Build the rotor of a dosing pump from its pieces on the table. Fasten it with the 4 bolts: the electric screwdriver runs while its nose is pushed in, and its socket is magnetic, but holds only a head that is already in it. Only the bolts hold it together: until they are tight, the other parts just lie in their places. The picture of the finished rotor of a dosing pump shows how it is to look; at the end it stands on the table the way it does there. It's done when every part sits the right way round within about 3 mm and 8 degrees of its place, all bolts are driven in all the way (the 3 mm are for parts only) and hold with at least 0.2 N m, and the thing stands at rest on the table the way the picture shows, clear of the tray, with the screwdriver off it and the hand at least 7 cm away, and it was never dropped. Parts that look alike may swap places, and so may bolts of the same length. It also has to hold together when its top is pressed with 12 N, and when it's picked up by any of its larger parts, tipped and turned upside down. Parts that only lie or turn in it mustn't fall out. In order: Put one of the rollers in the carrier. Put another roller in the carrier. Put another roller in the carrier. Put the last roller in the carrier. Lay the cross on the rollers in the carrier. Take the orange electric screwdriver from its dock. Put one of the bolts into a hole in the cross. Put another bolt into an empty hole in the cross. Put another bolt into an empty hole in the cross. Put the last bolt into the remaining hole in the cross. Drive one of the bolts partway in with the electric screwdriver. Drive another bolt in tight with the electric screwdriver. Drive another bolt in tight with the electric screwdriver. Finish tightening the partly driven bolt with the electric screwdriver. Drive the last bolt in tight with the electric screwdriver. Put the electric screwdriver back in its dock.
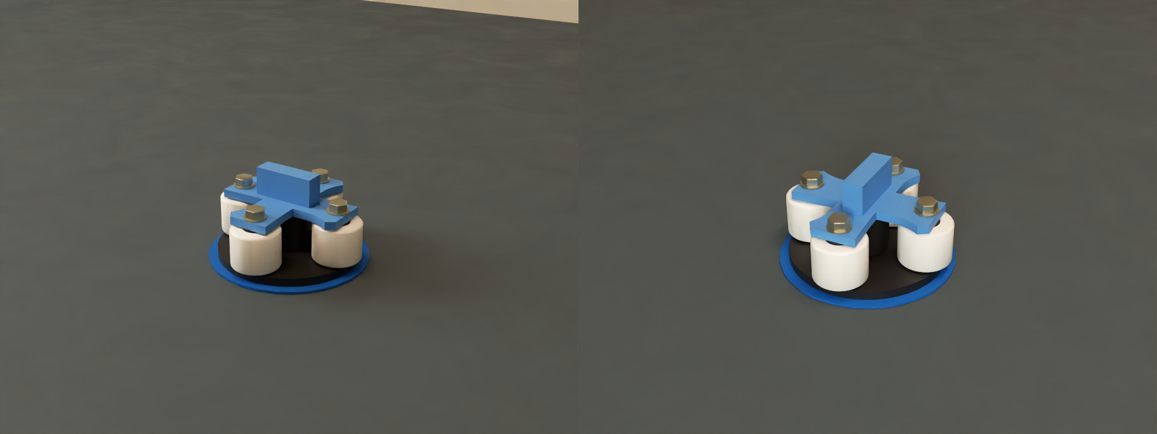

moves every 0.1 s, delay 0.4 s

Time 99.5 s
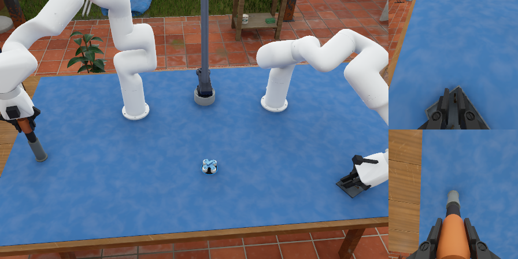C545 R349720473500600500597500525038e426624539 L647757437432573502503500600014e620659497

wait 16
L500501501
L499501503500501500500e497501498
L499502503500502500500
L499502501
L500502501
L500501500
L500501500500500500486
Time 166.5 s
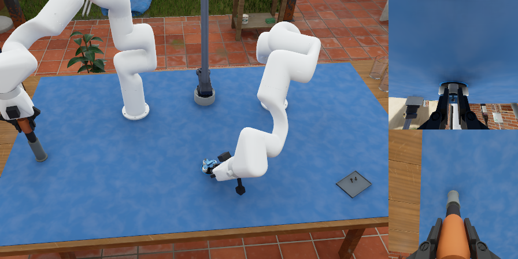C545 R349720473500600500597500525038e426624539 L526755452462576553422504438019e583651503

L520474495504495494500
L535478494507490487500
L550487495510486481500
L555493496511484479500
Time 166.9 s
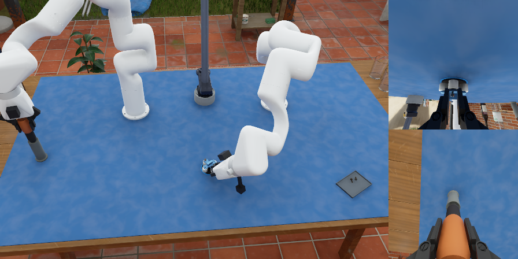C545 R349720473500600500597500525038e426624539 L527751452462576553422504438013e584648504

L556499497512483478500
L557502496511483477500
L554503496510483477500
L555503496509483476500
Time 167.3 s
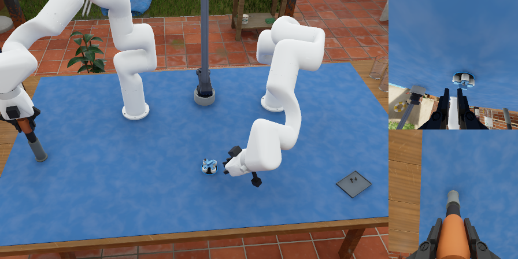C545 R349720473500600500597500525038e426624539 L542743449468577555436525428013e587646506

L557503496508483476500
L556501496507484476500
L557500496507483476500
L557500496506483475500
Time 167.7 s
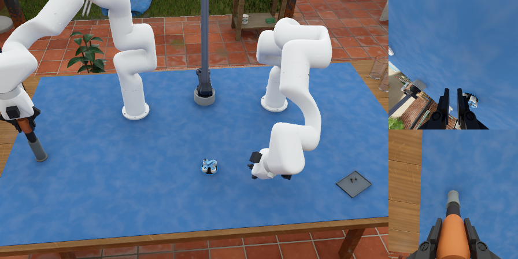C545 R349720473500600500597500525038e426624539 L565744448479577560468552421013e589647504

L555500496505484475500
L555500497505484475500
L556500498504484475500
L556500498503484474500
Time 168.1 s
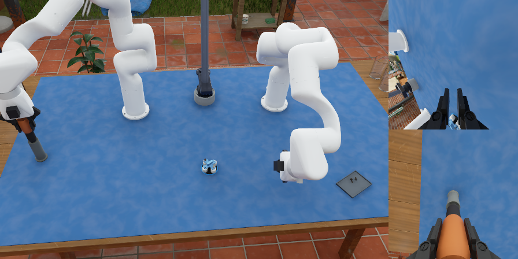C545 R349720473500600500597500525038e426624539 L589744446490576564508565424013e591651501

L552500497502485475500
L553502498502485475500
L556501497501484474500
L555502497500485474500
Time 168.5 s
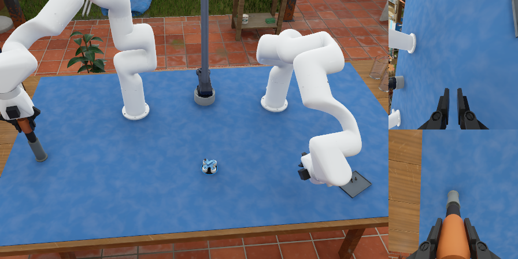C545 R349720473500600500597500525038e426624539 L613744445501574567548559435013e593656497

L555504497499486474500
L555506497499486474500
L546512497499488478500
L533521498499491483500
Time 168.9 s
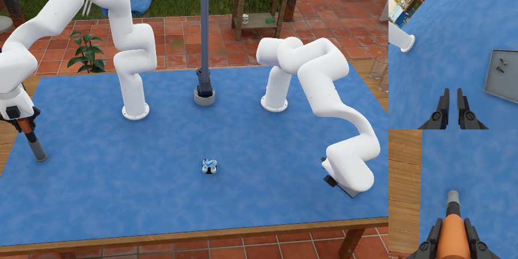C545 R349720473500600500597500525038e426624539 L634744444512570571579536451013e596664492

L519525498499496490500
L507521498
L502512499
L499505499
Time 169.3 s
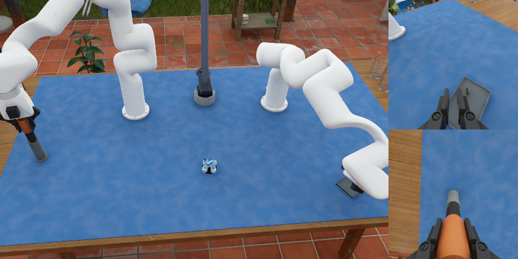C545 R349720473500600500597500525038e426624539 L655748443521565573594506468013e601675487

L499502500500500500500
L499501500
hold
hold
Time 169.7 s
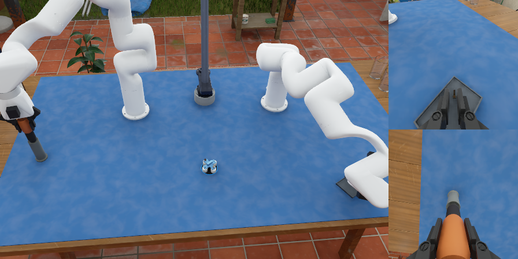C545 R349720473500600500597500525038e426624539 L659755442523564573595500470013e602679486

L500500500
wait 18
L502501502
L504503504
L504505506
L503505506500501500500
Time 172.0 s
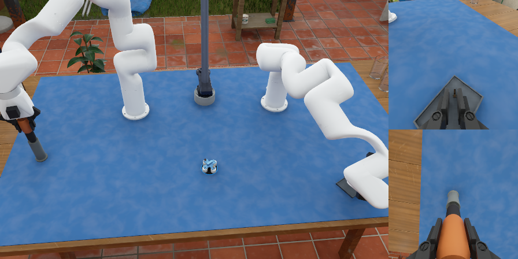C545 R349720473500600500597500525038e426624539 L658755442523564573595500470013e602679486

L501505504
L500505502
L500502499
L500502499
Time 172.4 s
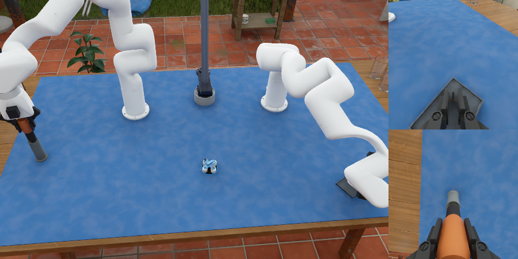C545 R349720473500600500597500525038e426624539 L660757444523564573595500469013e602678486

hold
hold
L500500500500500500493
L500500500500500500493
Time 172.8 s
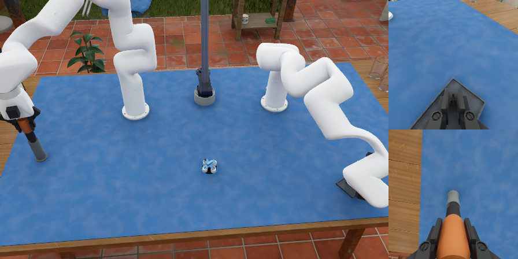C545 R349720473500600500597500525038e426624539 L660758445524564573595500469013e601678486

L500500500500500500493
L500498500
L500500500500500500495
hold
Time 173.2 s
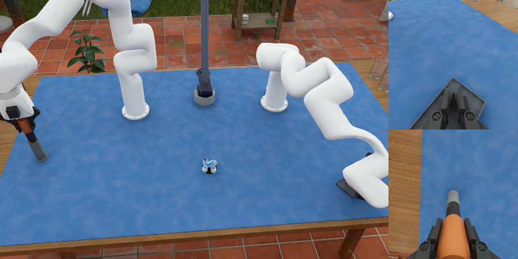C545 R349720473500600500597500525038e426624539 L660758445524564573595500469013e601678486

hold
hold
hold
hold
